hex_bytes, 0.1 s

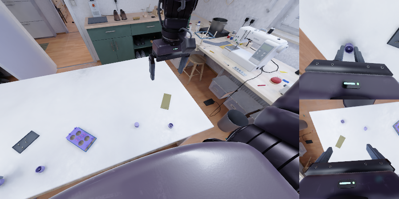R 68 254 316, 0 100 0, -95 0 -33, 110. L -752 631 -40, 0 100 1, 17 -1 99, 31. Base. Camera 659, 0 81 59, 100 0 0

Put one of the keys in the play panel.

8008008008008008000007FF7F7803800800800C2E800800800
